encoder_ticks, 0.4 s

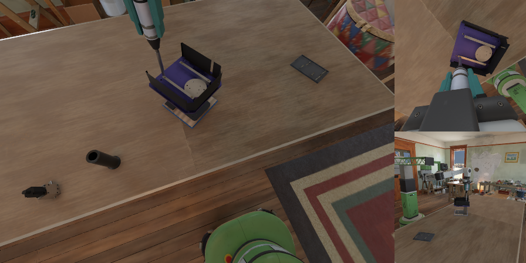R joints 27 96 -79 102 98 -99 108, 852 159 301, 0 1 -100, -52 -85 0, 36. Torso joints 382. Base. Head -20 68. Camera 495 176 517, 34 -13 -93, -34 -94 0
2352,3142,1144,3204,3166,924,3273,36,382,0,0,2048,1820,2827

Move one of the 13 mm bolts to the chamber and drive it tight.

2352,3136,1139,3208,3159,928,3275,1,382,0,0,2048,1818,2827
